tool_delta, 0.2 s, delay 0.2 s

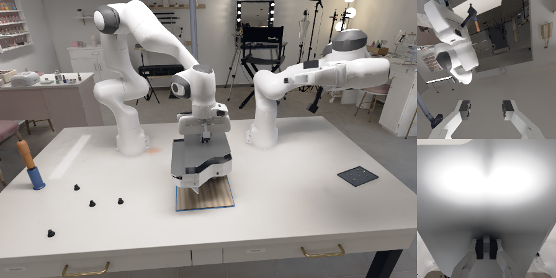R -22 476 893, 0 100 4, -100 1 -9, 8. L 249 214 782, -100 9 4, -6 -28 -96, 44. Camera 695, -1 47 88, 100 2 0

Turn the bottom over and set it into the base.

R500501516499500500492 L500500500
